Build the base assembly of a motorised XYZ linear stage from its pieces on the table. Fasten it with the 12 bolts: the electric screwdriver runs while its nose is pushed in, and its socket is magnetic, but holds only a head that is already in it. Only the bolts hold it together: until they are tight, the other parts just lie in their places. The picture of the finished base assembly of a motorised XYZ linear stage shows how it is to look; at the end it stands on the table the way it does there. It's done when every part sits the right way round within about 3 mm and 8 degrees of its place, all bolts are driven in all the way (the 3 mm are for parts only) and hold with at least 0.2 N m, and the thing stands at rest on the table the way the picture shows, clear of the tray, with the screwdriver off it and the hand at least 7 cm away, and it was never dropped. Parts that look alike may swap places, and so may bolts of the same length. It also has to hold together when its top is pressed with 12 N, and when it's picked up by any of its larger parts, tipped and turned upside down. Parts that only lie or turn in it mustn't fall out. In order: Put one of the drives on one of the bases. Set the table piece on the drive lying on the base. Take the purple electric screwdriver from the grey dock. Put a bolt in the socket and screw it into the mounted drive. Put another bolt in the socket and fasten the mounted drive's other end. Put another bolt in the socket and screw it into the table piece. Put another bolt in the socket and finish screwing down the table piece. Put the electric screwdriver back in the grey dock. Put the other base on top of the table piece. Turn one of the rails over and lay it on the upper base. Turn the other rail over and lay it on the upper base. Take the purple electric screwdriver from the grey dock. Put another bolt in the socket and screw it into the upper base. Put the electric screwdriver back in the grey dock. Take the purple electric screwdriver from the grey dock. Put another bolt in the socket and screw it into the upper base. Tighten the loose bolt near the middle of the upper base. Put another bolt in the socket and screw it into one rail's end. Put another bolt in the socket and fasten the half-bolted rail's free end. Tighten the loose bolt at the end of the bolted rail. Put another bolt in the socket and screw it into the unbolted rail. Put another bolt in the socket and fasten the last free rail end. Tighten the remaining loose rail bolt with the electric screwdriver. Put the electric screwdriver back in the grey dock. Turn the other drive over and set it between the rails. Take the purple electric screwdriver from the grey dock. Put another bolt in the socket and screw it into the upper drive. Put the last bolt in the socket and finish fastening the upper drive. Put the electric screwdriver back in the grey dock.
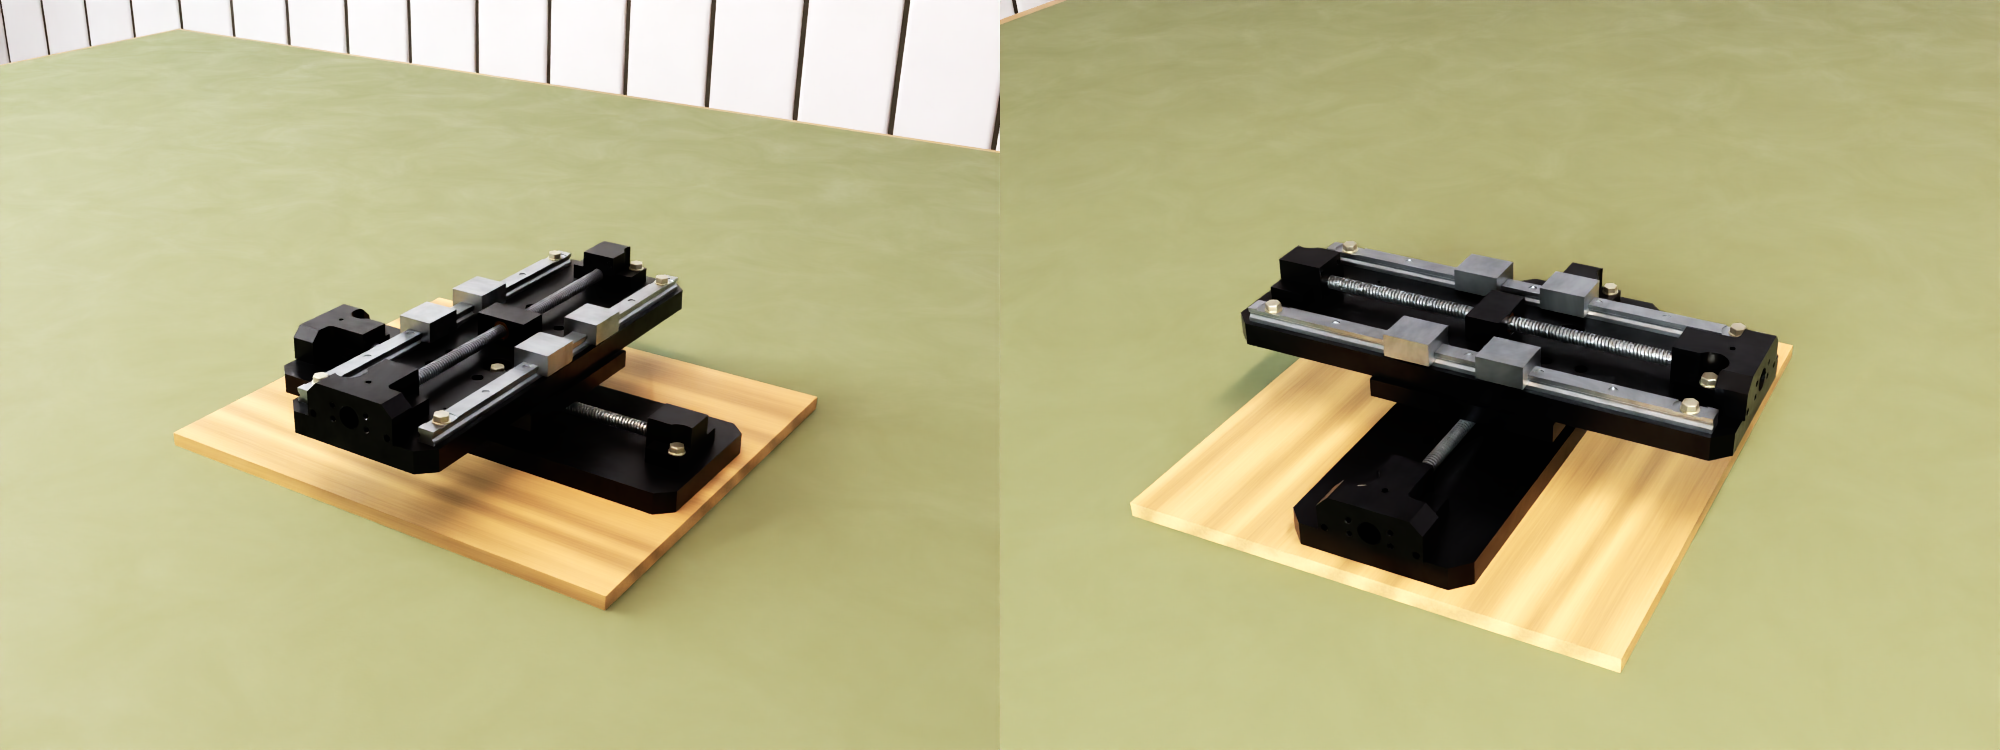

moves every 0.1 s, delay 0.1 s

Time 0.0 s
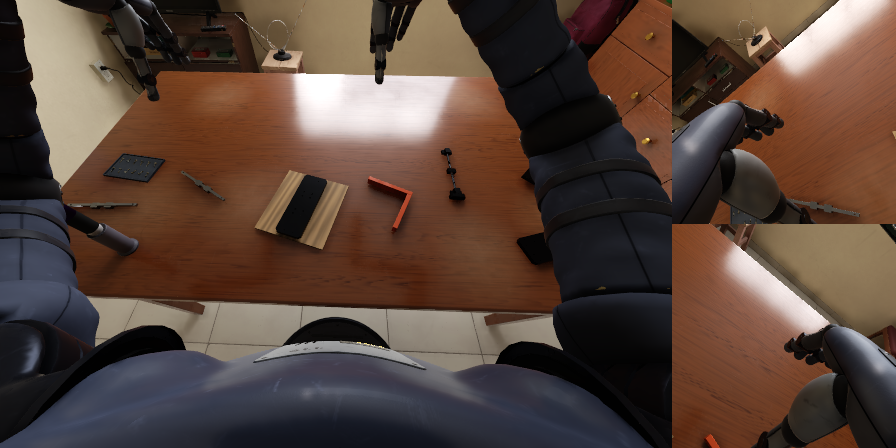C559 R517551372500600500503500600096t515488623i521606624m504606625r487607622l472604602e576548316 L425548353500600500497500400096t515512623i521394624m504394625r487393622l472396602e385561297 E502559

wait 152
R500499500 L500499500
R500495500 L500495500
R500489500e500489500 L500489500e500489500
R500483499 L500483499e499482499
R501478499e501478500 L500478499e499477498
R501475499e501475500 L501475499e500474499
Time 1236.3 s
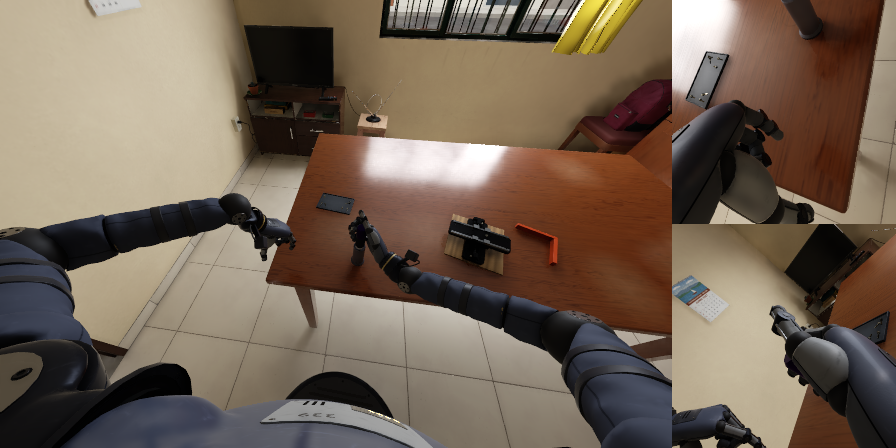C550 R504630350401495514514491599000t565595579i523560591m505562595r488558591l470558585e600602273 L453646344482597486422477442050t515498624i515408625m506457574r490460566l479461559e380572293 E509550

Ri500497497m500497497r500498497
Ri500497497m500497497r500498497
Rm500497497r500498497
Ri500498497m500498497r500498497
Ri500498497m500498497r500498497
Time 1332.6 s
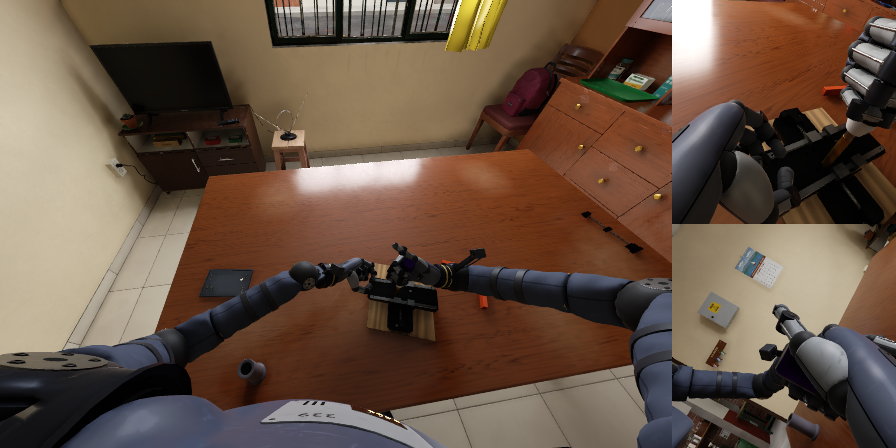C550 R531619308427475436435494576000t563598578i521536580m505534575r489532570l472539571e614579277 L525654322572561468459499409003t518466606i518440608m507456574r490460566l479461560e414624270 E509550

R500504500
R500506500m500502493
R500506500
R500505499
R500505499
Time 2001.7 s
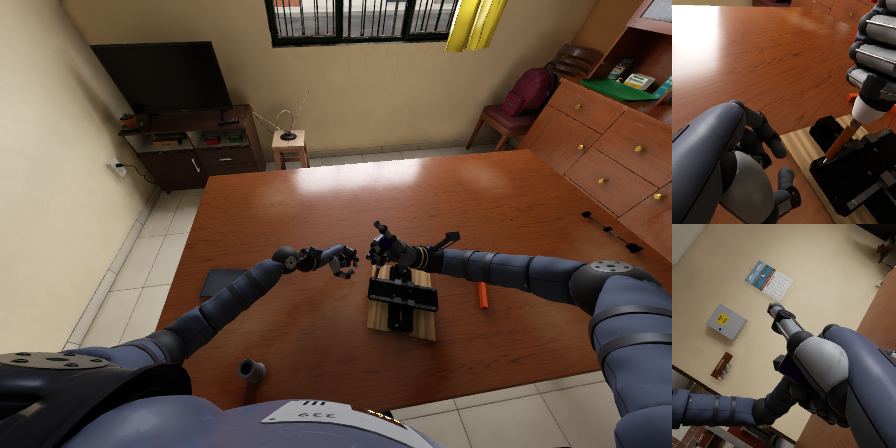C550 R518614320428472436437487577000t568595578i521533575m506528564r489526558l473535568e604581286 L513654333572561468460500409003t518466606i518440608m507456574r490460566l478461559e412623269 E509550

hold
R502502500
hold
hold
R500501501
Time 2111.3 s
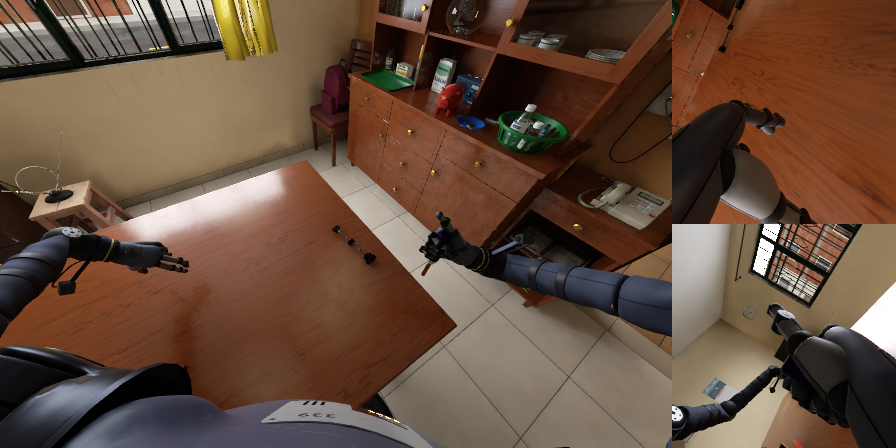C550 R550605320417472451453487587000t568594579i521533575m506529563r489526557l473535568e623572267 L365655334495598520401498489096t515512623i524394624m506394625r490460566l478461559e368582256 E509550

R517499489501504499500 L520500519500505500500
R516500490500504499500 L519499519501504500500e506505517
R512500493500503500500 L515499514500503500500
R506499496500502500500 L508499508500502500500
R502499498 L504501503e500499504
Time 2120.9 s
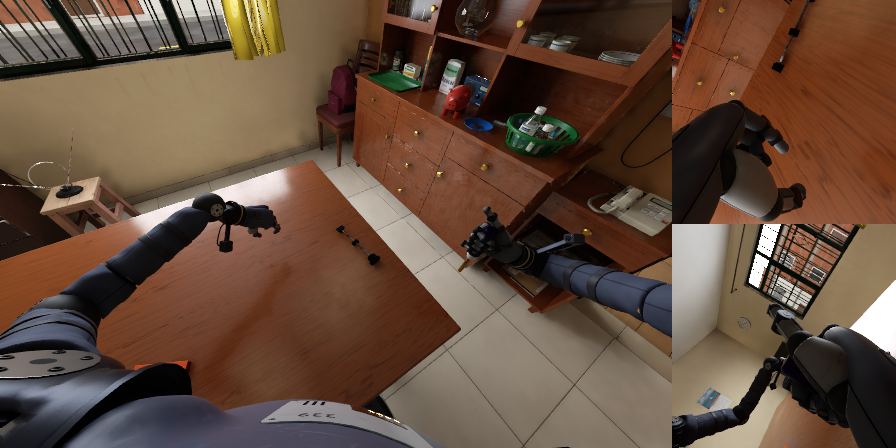C550 R577604325414472457459488591000t568594579i521533575m506529563r489526557l473535568e625572265 L443647363489596526406498467026t515481624i515424625m506457574r490460566l479461559e385598278 E509550

L550501498502494500500
L550501495502494500500
L551500495502494500500
L551501495502494500500
L550501495502494500500
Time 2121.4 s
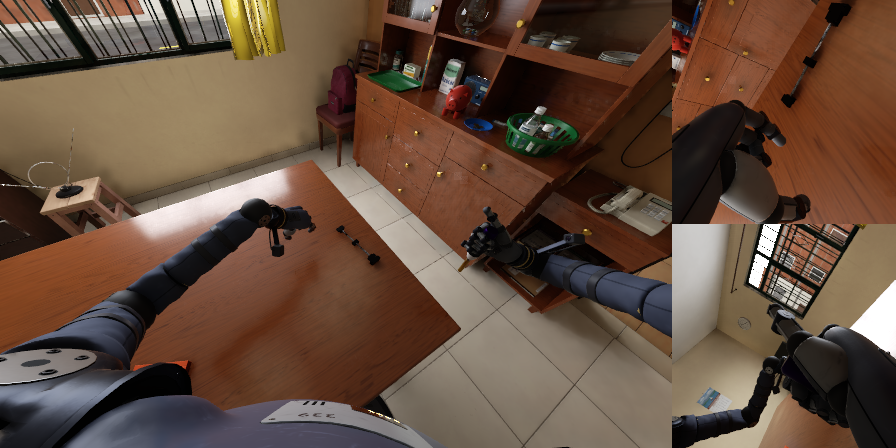C550 R577604325414472457459488591000t568594579i521533575m506529563r489526557l473535568e625572265 L470647363485595527410499456038t515490624i515417625m506457574r490460566l479461560e401609284 E509550

L549503493502494501500
L549505491502495501500
L549505489502495501500
L549505489502495500500
L549506489501495500500
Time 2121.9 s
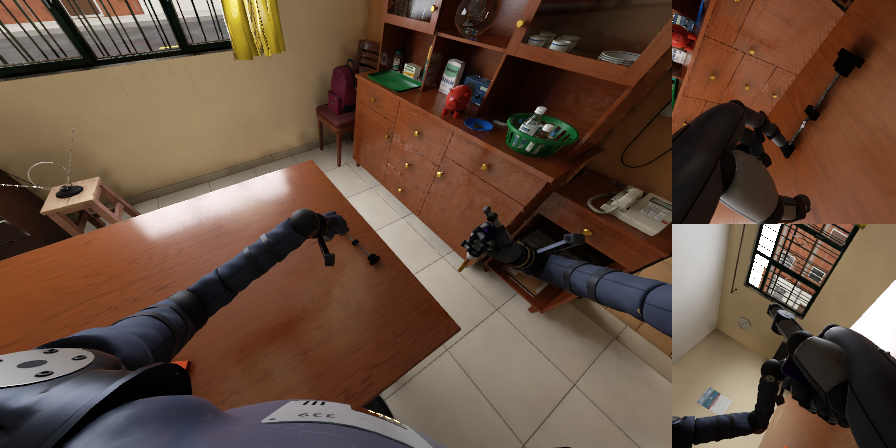C550 R577604324414472458459488591000t568594579i521533575m506529563r489526557l473535568e625572265 L497649359481594529415499447038t515490624i515417625m506457574r490460566l479461560e422618288 E509550

L549508488501495501500
L549509487502495501500
L545508488502495500500
L539506489501495500500
L529504492501497500500
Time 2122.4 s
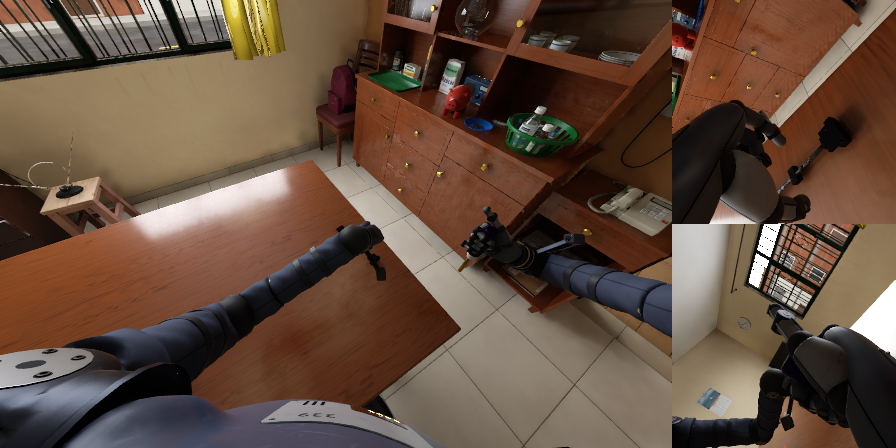C550 R577604324414472458459488591000t568594579i521533575m506529563r489526557l473535568e625572265 L522653353478593529421500439038t515490624i515417625m506457574r490460566l479461560e446622286 E509550

L519502495501498500500
L509501497
hold
hold
hold
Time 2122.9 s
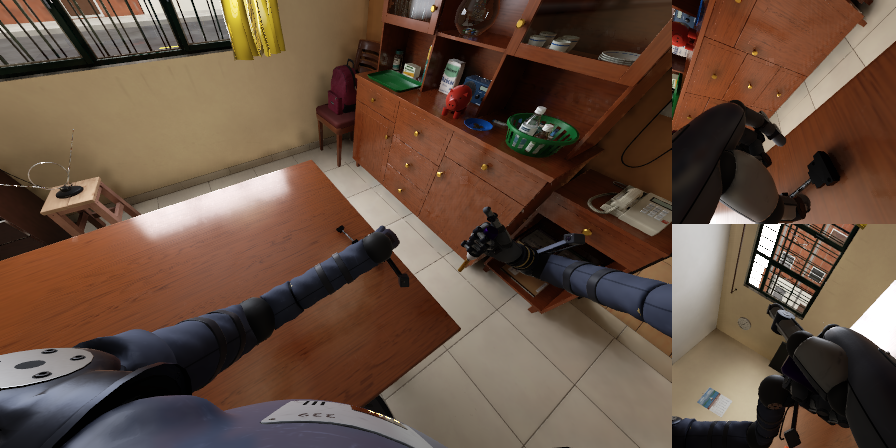C550 R577604325414472458459488591000t568594579i521533575m506529563r489526557l473535568e625572265 L532654351476593529423500436038t515490624i515417625m506457574r490460566l479461560e455622285 E509550

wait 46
L500501500
L500510500
L499520500500499500500
L499523500
L499519500
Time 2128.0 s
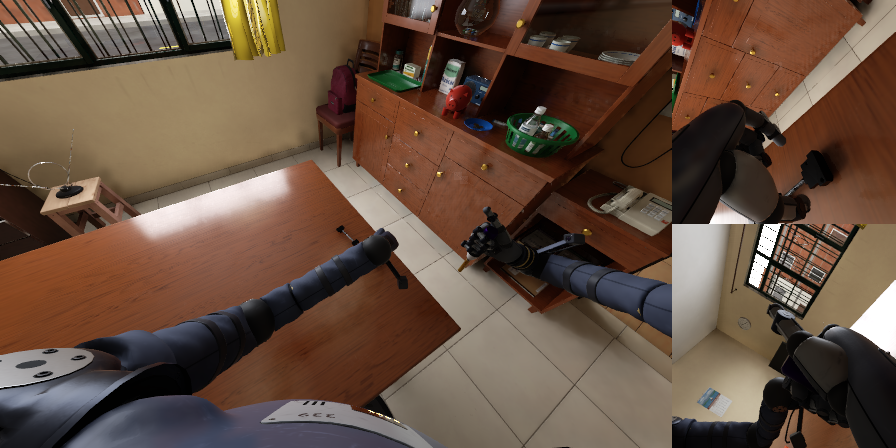C550 R577604325414472458459488591000t568594579i521533575m506529563r489526557l473535568e625572265 L532657351476593529423500436038t515490624i515417625m506457574r490460566l479461560e454622284 E509550

L499514499
L499511499
L500509500
L500508500
L500505500
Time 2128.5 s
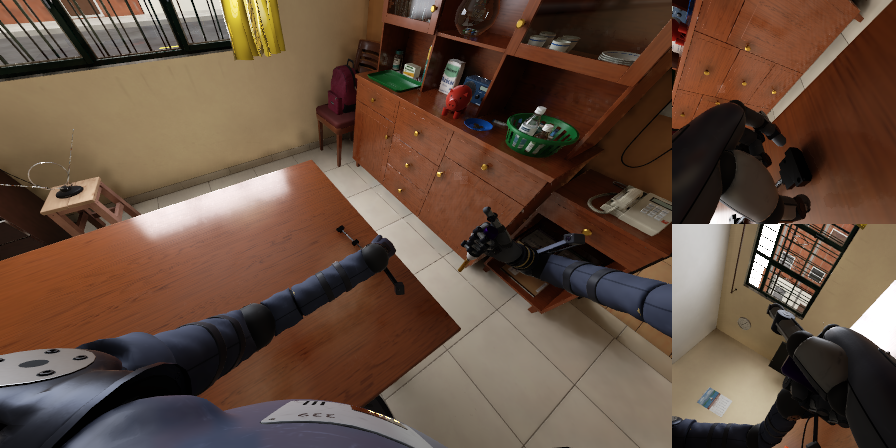C550 R577604325414472458459488591000t568594579i521533575m506529563r489526557l473535568e625572265 L532667351476593528424500435038t515490624i515417625m506457574r490460566l479461560e455623283 E509550

hold
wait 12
Lt500494500i500505500
hold
Li500505500
Lt500496500i500505500
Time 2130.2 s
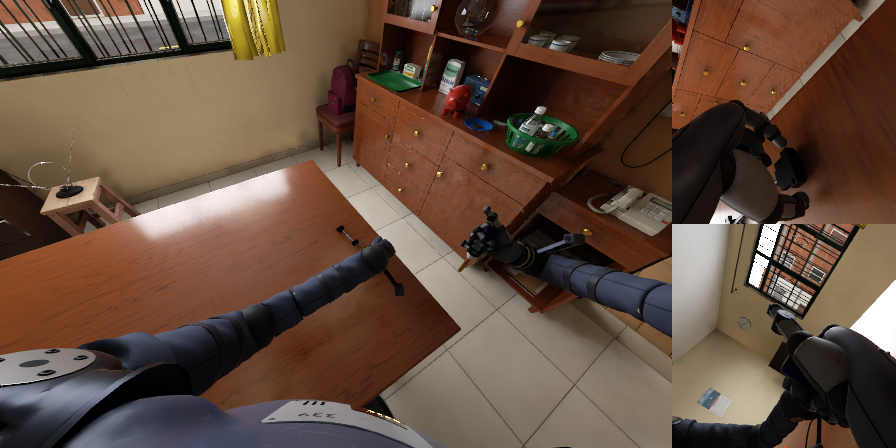C550 R577604325414472458459488591000t568594579i521533575m506529563r489526557l473535568e625572265 L532668351476593528424500435034t515487624i515420625m506457574r490460566l479461560e455623283 E509550

Lt500497500
Lt500497500i500503500
Lt500497500i500503500r500500499
Lt500493499i500508499m500500497r500500497l500500498
Lt500495499i500506499l501500497
Lt501493499i501508499m500500497r500500497
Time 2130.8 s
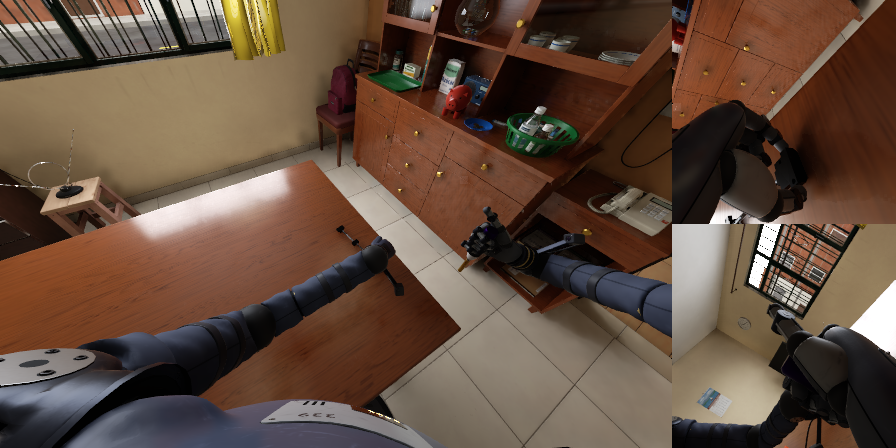C550 R577604325414472458459488591000t568594579i521533575m506529563r489526557l473535568e625572265 L532668351476593528424500435024t515480624i515426625m506457574r490460566l479461559e455623283 E509550

Li501507499m500500497r500500497l501500497
Lt501492499i501508499m500500497r500500497
Lt500491499m500500497r500500497l500500498
Lm500500497r500500497l500500498
Lm500500497l500500498
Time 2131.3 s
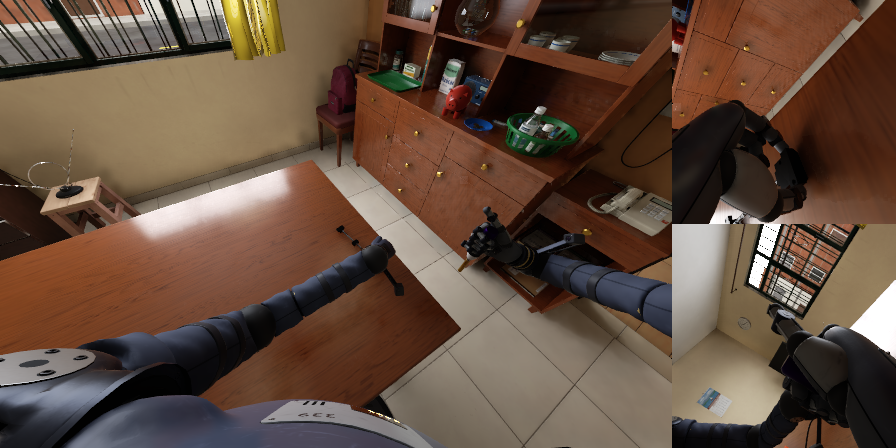C550 R577604325414472458459488591000t568594579i521533575m506529563r489526557l473535568e625572265 L532668351476593528424500435022t515479624i515428625m506456569r491460561l480461555e455623283 E509550

Lm500500497r500499498l500499498
Lm500500497
Lm500499498r499499499l500499499
Lr499499499l500499499
Lm500499499
Lr500499499l500499499
Lr500499499l500499499
L499492500
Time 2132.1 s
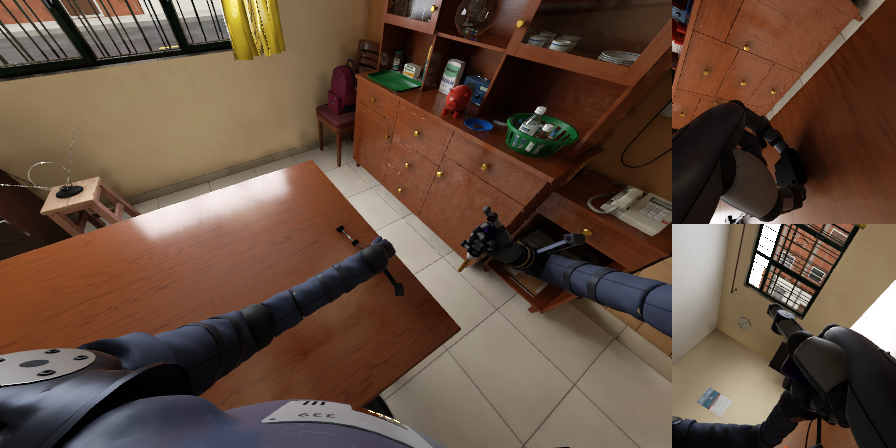C550 R577604325414472458459488591000t568594579i521533575m506529563r489526557l473535568e625572265 L532668351476593528424500435023t515479624i515428625m506455563r490459557l478459551e455623283 E509550

L499480500r500499499
L500472500i501509498
L500469500
L501467499500499500500e501495509
L502464498
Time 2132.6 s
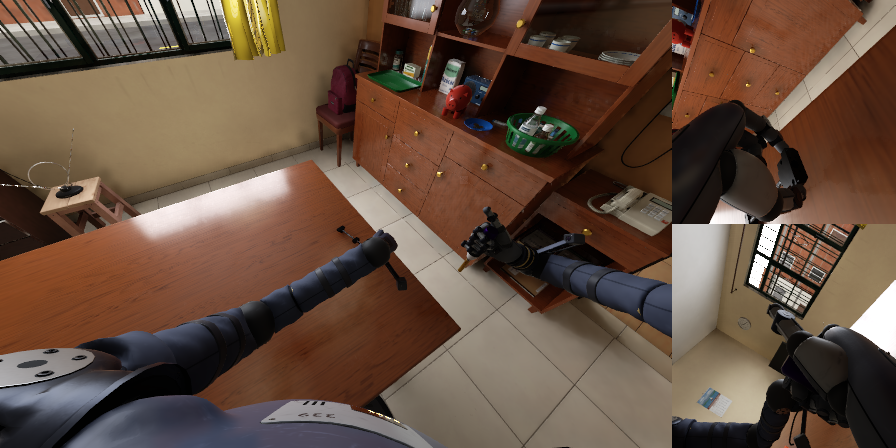C550 R577604325414472458459488591000t568594579i521533575m506529563r489526557l473535568e625572265 L531658351476593529424500435023t515479624i515428625m506455563r490457556l478458551e455622284 E509550

L505462496500499500500e505490514
L508459495500498500500e507486519
L509457494500497500500e508482524
L510458494499497500500e508478527
L510463494496496496500t501491499i500508499e506478525
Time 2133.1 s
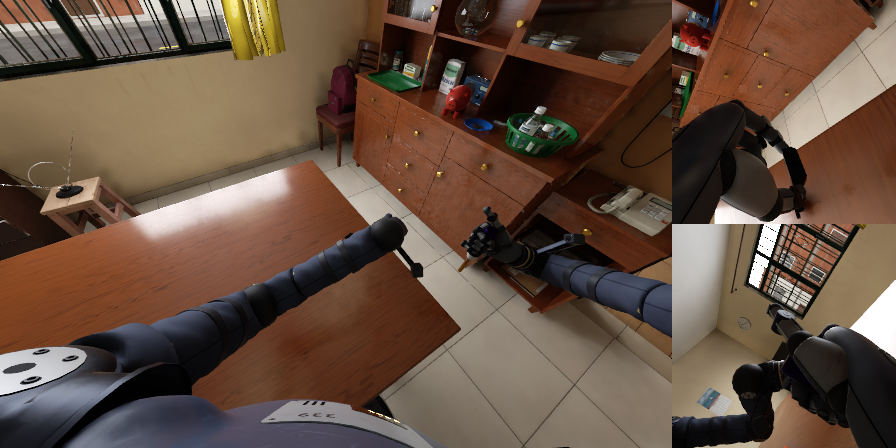C550 R577604325414472458459488591000t568594579i521533575m506529563r489526557l473535568e625572265 L535637349476593528426501433023t515479624i515429625m506455563r490457556l478458551e457616293 E509550

L509470495491494489500t501491498e504484516
L507480496487493485500e498491510
L506488497485492482500
L504494498485492481500t501493499e495506495
L504497498485492481500e489505497
